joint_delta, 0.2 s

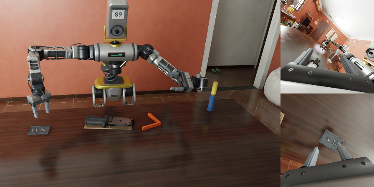R joints 111 73 -120 88 96 -80 -28, 432 -456 121, 0 0 -100, 66 -75 0, 59. L joints 39 46 -13 73 142 -88 -42, 487 262 308, 6 -99 12, -88 0 48, 92. Torso joints 359. Base. Camera 1651 -191 823, -87 21 -44, 21 98 5

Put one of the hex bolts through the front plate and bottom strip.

R484497498497498517500498 B500500500
